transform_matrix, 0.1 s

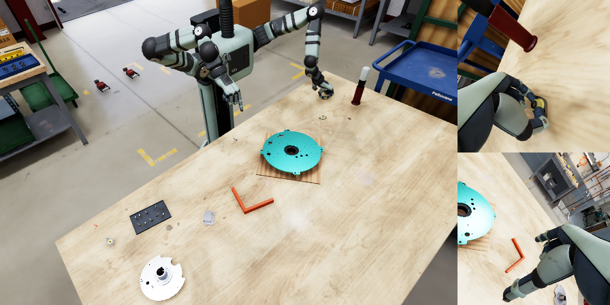R 457 -327 340, 0 -1 -100, 100 0 0, 61, tips 13 -11 103, 13 89 104, 5 37 62, -9 34 56. L 444 361 3, 0 1 -100, -62 -78 -1, 5, tips 15 -27 90, 15 -51 91, 5 -37 57, -9 -34 51. Base. Camera 1137 -876 983, -56 41 -72, 65 75 -7
right matrix: 0.000 1.000 -0.002 0.457 1.000 0.000 -0.005 -0.327 -0.005 -0.002 -1.000 0.340; gripper: 0.061; thumb: 0.013 -0.011 0.103; index: 0.013 0.089 0.104; middle: 0.005 0.037 0.062; ring: -0.009 0.034 0.056
left matrix: 0.785 -0.619 0.005 0.444 -0.619 -0.785 0.006 0.361 0.000 -0.008 -1.000 0.003; gripper: 0.005; thumb: 0.015 -0.027 0.090; index: 0.015 -0.051 0.091; middle: 0.005 -0.037 0.057; ring: -0.009 -0.034 0.051
base: 0.000 0.000 0.000

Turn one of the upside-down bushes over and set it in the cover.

right matrix: 0.000 1.000 -0.002 0.458 1.000 0.000 -0.004 -0.327 -0.004 -0.002 -1.000 0.341; gripper: 0.058; thumb: 0.013 -0.008 0.104; index: 0.013 0.086 0.104; middle: 0.005 0.036 0.063; ring: -0.009 0.033 0.055
left matrix: 0.785 -0.619 0.005 0.444 -0.619 -0.785 0.006 0.361 0.000 -0.008 -1.000 0.004; gripper: 0.000; thumb: 0.015 -0.030 0.088; index: 0.016 -0.047 0.089; middle: 0.005 -0.037 0.055; ring: -0.009 -0.034 0.050
